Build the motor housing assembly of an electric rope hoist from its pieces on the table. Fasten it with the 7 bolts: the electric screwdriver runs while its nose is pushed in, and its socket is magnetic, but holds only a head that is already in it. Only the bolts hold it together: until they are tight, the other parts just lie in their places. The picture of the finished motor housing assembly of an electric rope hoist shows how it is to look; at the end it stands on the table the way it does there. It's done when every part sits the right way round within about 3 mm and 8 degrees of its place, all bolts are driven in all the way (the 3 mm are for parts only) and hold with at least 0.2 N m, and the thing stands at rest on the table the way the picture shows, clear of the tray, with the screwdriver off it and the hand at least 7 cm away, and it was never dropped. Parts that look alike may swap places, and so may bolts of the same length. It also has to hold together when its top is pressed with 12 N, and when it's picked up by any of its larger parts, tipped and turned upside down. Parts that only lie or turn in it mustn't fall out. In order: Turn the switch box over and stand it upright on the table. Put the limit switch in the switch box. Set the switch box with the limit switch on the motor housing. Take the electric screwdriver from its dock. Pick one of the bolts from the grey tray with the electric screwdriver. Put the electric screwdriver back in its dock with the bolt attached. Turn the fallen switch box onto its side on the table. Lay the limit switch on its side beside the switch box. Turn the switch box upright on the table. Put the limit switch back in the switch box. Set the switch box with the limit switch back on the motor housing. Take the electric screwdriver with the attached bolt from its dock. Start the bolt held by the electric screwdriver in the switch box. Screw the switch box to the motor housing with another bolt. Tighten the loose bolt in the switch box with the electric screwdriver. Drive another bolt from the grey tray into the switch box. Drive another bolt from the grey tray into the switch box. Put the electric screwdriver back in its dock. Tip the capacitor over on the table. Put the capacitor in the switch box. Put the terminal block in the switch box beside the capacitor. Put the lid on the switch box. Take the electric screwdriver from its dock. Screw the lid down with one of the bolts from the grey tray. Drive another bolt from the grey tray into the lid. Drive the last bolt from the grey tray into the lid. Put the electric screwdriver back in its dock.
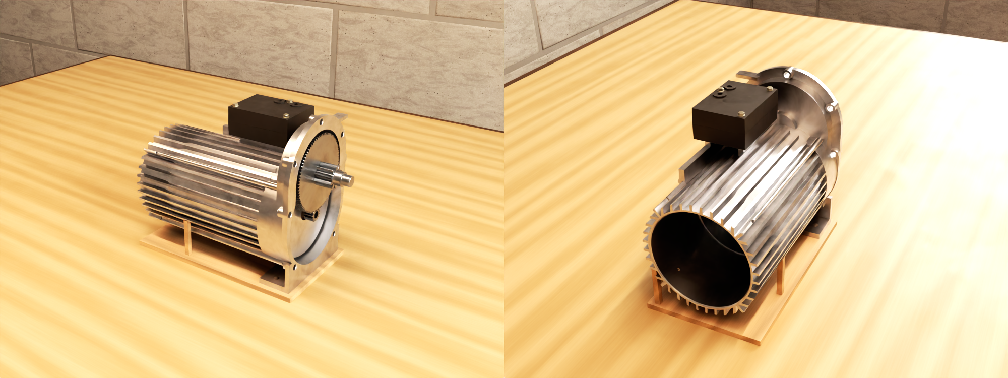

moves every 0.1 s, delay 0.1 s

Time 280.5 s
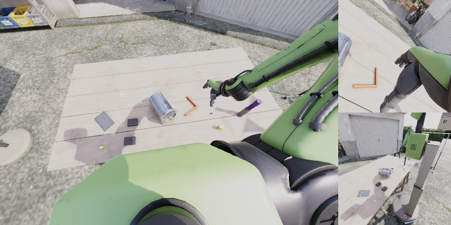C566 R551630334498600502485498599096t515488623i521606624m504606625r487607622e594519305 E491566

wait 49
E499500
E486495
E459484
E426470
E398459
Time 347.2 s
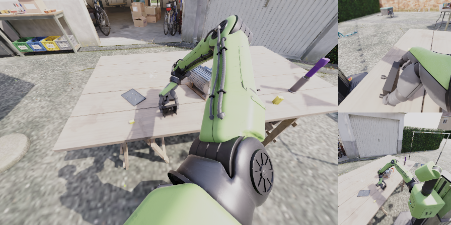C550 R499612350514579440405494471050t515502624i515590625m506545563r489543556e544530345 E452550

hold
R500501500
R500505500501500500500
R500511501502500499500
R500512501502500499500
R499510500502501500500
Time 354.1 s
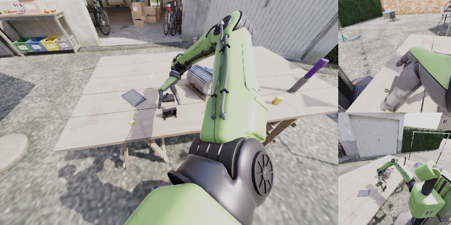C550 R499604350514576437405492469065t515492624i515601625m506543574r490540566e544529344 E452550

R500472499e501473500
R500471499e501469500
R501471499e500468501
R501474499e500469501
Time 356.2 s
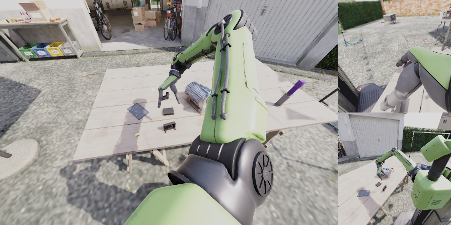C550 R499602350514576436405492469065t515492624i515601625m506543574r490540566e544527344 E452550

R501483499e500476501
R501491499e500484501
hold
hold
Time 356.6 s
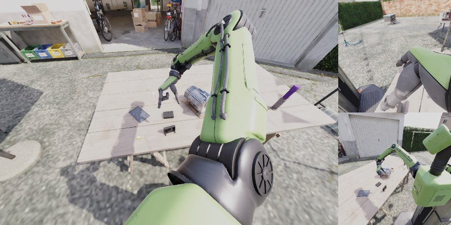C550 R499604350514576437405492469065t515492624i515601625m506543574r490540566e544528344 E452550

hold
hold
hold
hold
R499502499501500501500t500499500i500501500
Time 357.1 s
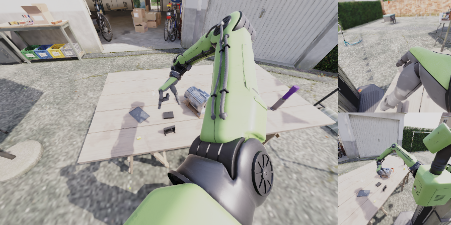C550 R499604350514576437405492469065t515492624i515601625m506543574r490540566e544528344 E452550

R498510499503501504500
R496518498506502507500
R495524498510503509500
R494528499512503510500
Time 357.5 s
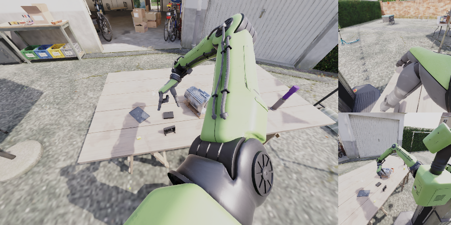C550 R498609350509580441405488470066t515491624i515601625m506543574r490540566e547529344 E452550

R493528499513503510500
R493527499514503510500
R493526499514503509500
R494525499515503508500
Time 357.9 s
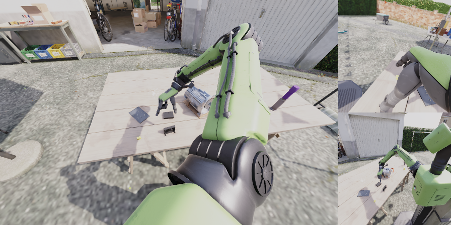C550 R495622350493590457406479471066t515491624i515601625m506543574r490540566e553535343 E452550

R494524500515503507500
R495521500515503506500
R495519500515503506500
R495518500515504505500
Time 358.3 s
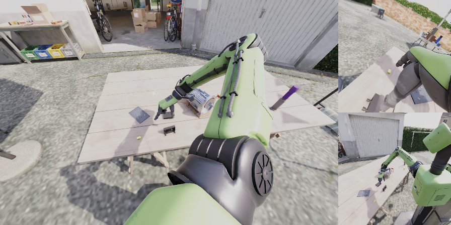C550 R492633350482596478408476470066t515491624i515601625m506543574r490540566e560540341 E452550

R496516500515504504500
R497515499515503503500
R497514499515503502500
R498512499514503501500
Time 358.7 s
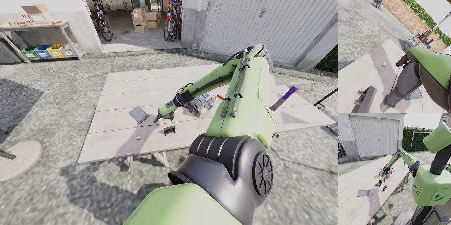C550 R490641351475597501408476470066t515491624i515601625m506543574r490540566e566546339 E452550

R499511498514503500500
R500510498514503499500
R502509498514503498500
R503507498514503498500
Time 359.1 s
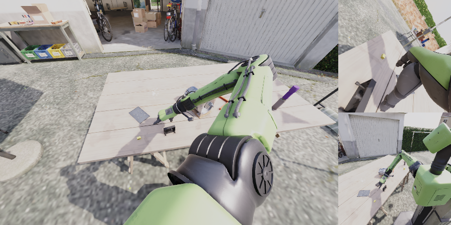C550 R490646351475594523406483470066t515491624i515601625m506543574r490540566e572552335 E452550

R503506497513503497500
R504504496513503496500
R506503496512503495500
R507502496512503494500
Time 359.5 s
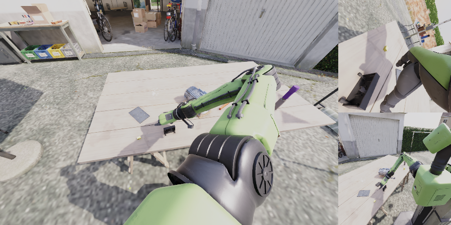C550 R491649351481588543404493471066t515491624i515601625m506543574r490540566e577559331 E452550

R508501495512503493500
R509499494511503493500
R510498494510502493500
R510498494509502492500
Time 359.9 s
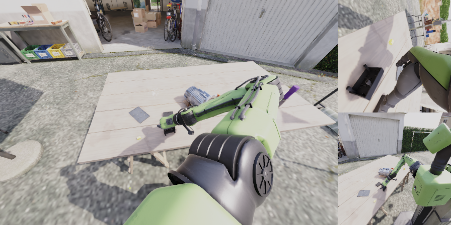C550 R496649350492580559403508476066t515491624i515601625m506543574r490540566e581565326 E452550

R509498494507502493500
R506499495505501495500
hold
hold
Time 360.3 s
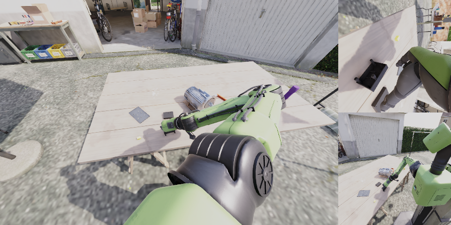C550 R500649348500573568404519480066t515491624i515601625m506543574r490540566e584570322 E452550

hold
R500500500
hold
R500499500
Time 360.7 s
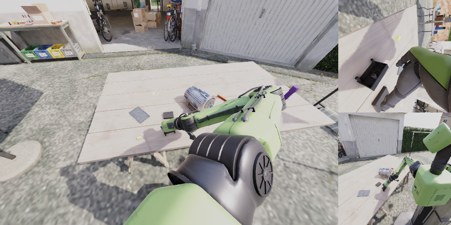C550 R500649348501573568404520480066t515491624i515601625m506543574r490540566e585570322 E452550

R500497500
hold
hold
hold
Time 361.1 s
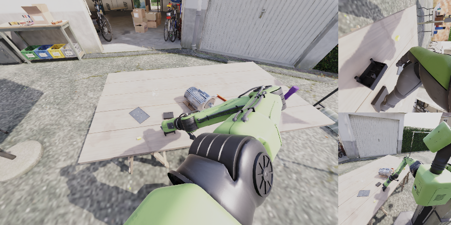C550 R500649348501573568404520480066t515491624i515601625m506543574r490540566e585570322 E452550

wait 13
R500499500
R500498500
R500497500
hold
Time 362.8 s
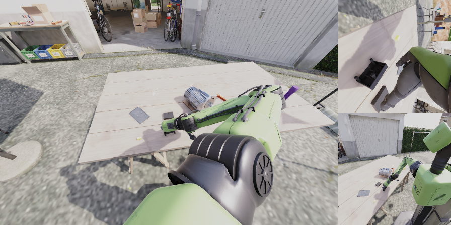C550 R500648348501573568404520480066t515491624i515601625m506543574r490540566e584570322 E452550

hold
hold
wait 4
R500501500
R501503499499500500500
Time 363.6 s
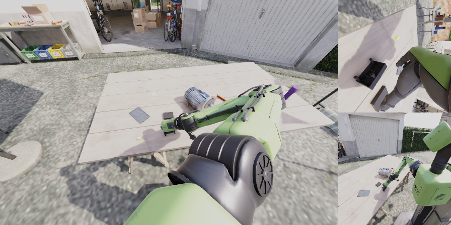C550 R500648348501573568404520480066t515491624i515601625m506543574r490540566e584570322 E452550

R501506499498499501500
R501509499498497502500
R501513499498495504500
R501517500497494506500
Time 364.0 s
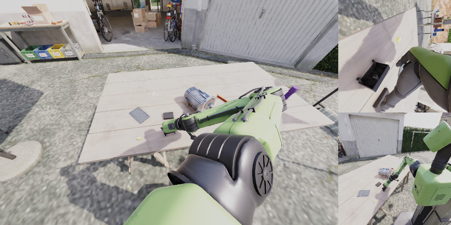C550 R500652347497575566404517476066t515491624i515601625m506543574r490540566e585571321 E452550

R501516500497495506500
R500509500498497503500
hold
hold
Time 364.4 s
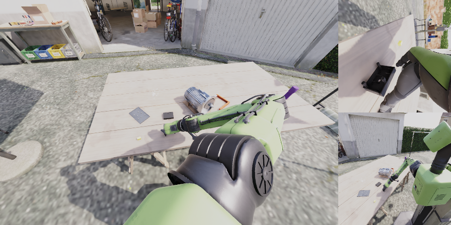C550 R500657347488576563405510470066t515491624i515601625m506543574r490540566e587575317 E452550

hold
hold
hold
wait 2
R500502499500500501500
